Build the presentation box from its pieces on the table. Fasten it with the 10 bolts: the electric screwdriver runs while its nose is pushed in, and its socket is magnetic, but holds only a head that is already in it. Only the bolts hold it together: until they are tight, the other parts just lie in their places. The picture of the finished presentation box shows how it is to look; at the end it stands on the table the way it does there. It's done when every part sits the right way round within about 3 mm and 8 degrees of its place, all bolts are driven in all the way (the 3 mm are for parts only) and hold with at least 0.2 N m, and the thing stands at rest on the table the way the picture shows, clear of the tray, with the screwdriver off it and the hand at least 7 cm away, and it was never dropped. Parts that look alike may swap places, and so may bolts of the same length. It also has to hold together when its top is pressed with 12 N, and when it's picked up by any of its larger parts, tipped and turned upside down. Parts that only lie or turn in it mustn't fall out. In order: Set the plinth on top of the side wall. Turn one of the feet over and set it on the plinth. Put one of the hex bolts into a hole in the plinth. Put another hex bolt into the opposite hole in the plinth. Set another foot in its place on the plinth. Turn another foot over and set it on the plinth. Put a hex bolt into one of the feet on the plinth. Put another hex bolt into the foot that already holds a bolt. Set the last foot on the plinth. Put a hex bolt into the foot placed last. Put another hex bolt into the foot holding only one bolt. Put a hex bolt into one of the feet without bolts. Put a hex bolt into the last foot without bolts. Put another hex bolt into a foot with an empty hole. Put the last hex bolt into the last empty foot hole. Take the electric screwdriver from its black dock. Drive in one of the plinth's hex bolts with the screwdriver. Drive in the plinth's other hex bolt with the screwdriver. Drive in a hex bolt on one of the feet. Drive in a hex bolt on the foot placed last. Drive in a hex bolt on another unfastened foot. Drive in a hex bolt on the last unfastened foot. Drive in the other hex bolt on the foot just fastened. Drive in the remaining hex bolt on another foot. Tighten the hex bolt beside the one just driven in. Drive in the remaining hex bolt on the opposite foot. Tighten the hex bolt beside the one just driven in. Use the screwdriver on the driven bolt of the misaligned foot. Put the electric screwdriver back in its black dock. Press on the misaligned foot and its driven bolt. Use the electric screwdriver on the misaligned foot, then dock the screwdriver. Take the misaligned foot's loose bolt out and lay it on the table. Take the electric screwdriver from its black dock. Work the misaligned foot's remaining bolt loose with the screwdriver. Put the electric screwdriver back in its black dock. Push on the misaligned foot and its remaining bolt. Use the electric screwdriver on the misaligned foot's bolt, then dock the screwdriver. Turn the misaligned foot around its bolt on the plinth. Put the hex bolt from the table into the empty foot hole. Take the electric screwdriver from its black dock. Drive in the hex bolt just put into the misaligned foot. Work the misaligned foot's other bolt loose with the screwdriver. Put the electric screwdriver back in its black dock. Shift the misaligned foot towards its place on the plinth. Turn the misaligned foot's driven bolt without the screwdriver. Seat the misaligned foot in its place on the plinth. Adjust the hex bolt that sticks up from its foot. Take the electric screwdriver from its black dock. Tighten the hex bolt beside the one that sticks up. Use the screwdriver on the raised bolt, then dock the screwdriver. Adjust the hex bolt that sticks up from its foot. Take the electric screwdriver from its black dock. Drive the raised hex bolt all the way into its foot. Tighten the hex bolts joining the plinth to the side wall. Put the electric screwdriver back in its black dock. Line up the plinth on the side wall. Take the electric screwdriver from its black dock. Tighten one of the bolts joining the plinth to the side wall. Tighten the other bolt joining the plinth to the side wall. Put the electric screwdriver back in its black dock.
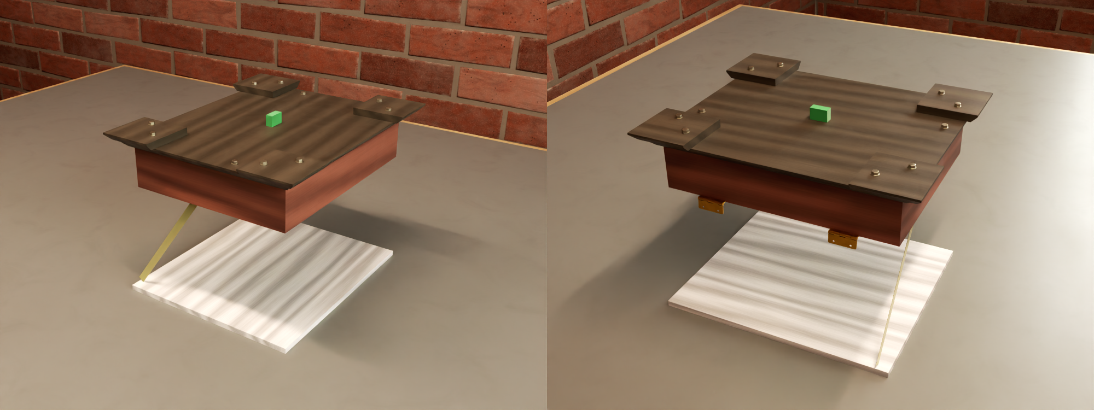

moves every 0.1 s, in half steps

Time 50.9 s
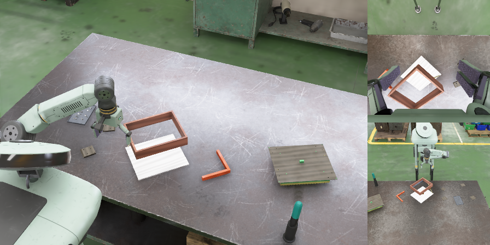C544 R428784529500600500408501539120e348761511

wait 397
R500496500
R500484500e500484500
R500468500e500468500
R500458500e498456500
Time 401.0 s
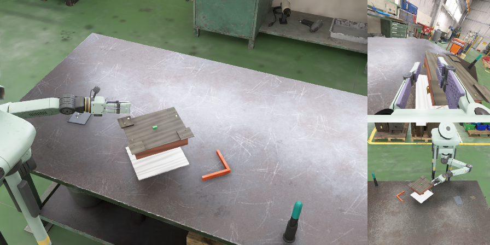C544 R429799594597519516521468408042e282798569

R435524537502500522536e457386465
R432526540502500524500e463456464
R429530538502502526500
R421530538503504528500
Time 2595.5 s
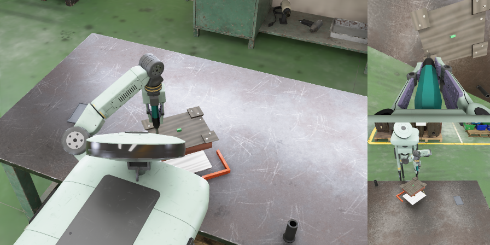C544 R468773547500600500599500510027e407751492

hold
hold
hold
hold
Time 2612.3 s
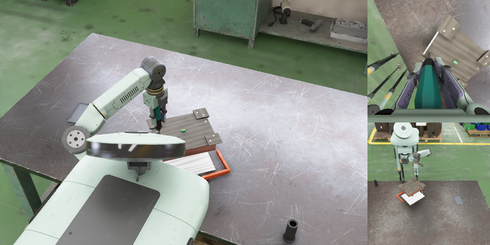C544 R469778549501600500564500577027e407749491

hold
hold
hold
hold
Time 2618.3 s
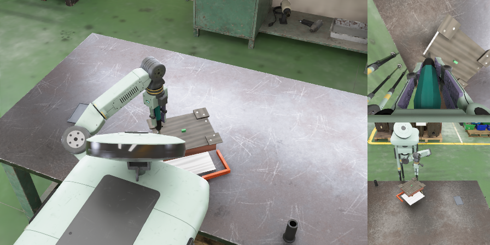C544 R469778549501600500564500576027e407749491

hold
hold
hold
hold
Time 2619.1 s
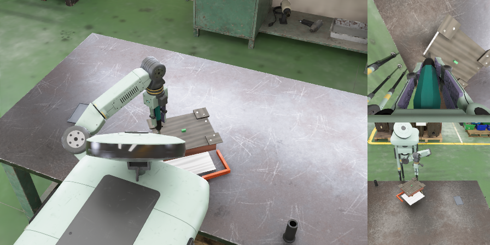C544 R469778549501600500564500576027e407749491

hold
hold
hold
hold
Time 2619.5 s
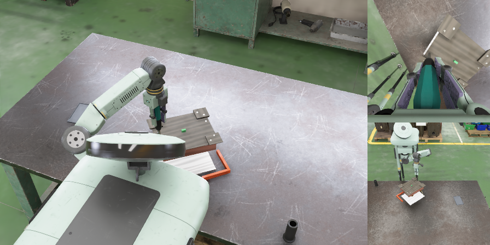C544 R469778549501600500564500576027e407749491

hold
hold
R500504500
hold
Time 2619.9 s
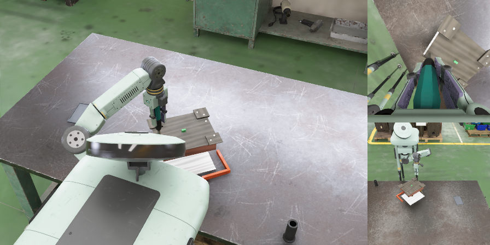C544 R469778549501600500564500576027e407749491

R500504500
R500504500
hold
hold
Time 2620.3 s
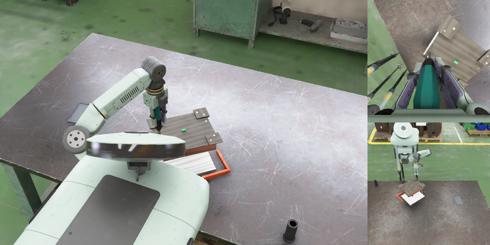C544 R470778549501600500564500576027e407749491

R500504500
hold
hold
hold
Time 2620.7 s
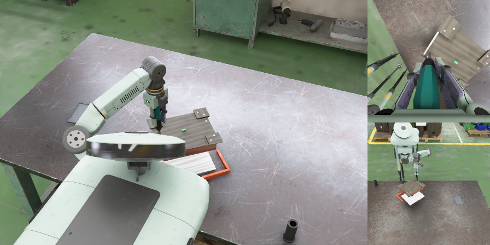C544 R470778549501600500564500576027e407749491

hold
hold
hold
R500504500498486502500e501508508
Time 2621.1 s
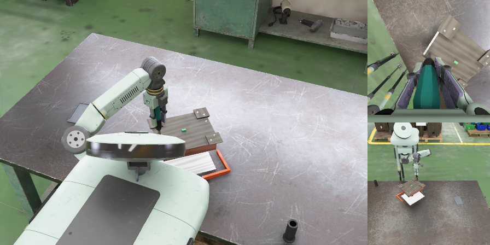C544 R470778549501600500564500577027e407749491

R500504500498452502500e501510508
R500504500498424500500e501506506
R498502498498412500500e500500500
R498502498498412502500e500500500
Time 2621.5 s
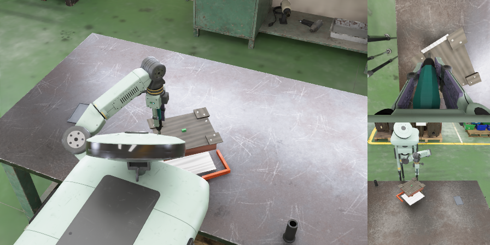C544 R470778549501600500518500598027e407750492

R498504500498410502500e500500500
R498504500498426502500e502496500
R498504500498458502500
hold
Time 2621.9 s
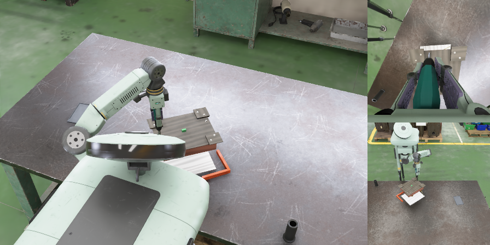C544 R470778549502600500477501597027e407750492

hold
hold
hold
hold
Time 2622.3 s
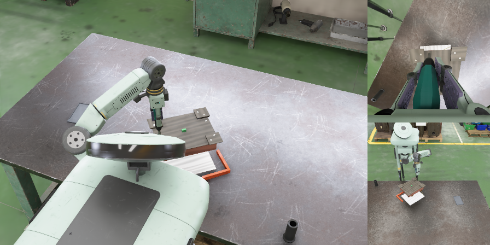C544 R470778549502600500476501597027e407750492

hold
hold
hold
hold
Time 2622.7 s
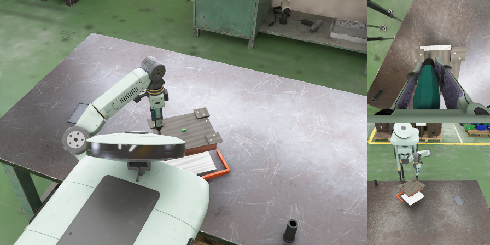C544 R470778549502600500476501597027e407750492

hold
hold
hold
hold
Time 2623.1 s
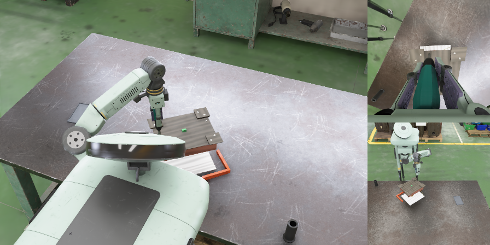C544 R470778549502600500476501597027e407750492

hold
hold
hold
hold
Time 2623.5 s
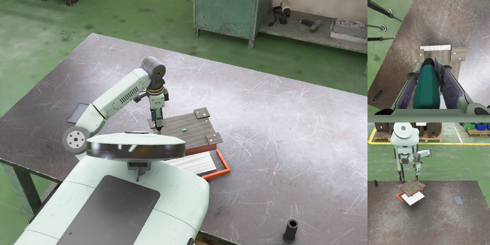C544 R470778549502600500476501597027e407750492

hold
hold
hold
hold
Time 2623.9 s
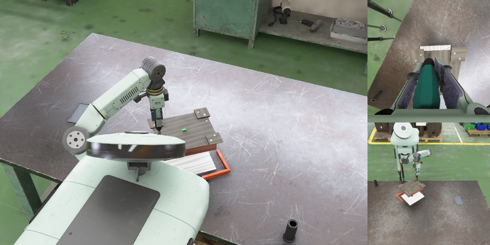C544 R469778549502600500476500597027e407750492

hold
hold
hold
hold
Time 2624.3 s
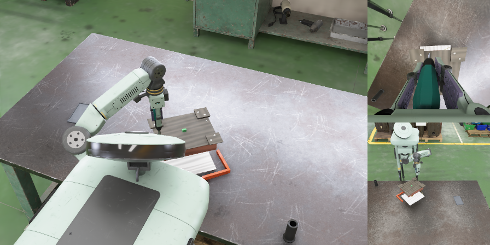C544 R470778549501600500476501597027e407750492

hold
hold
hold
hold
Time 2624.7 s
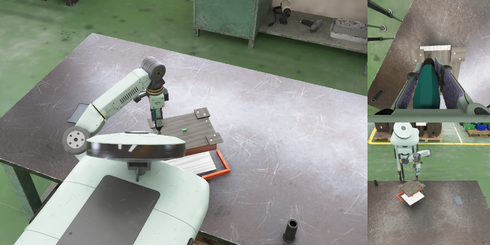C544 R470778549502600500476500597027e407750492

hold
hold
hold
hold
